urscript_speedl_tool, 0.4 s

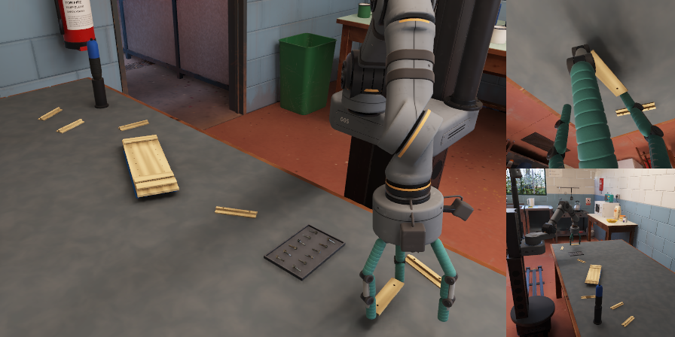R 255 566 565, 11 99 -10, -77 15 63, 110. Base. Camera 612, 1 49 87, 100 -1 0

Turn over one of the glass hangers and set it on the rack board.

speedl(in_tool([-0.028, 0.200, -0.049, -0.01, 0.04, 0.11]), a=5)
rq_move(41)
set_base([0.000, 0.000, 0.000])
